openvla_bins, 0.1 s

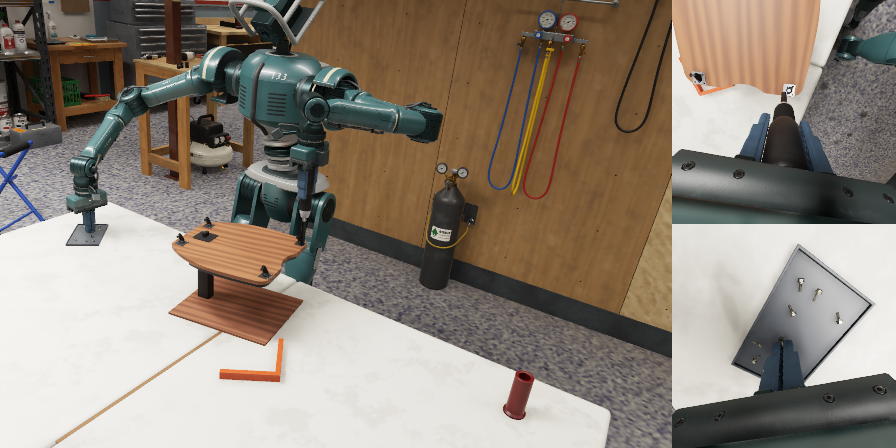R -790 14 1709, -10 91 41, -56 29 -77, 2. L -72 -80 1311, -10 91 41, 45 -32 83, 35. Base. Camera 808, 10 -91 -41

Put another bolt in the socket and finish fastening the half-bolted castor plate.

128 123 126 128 128 128 0 128 128 128 128 128 128 47 128 128 128
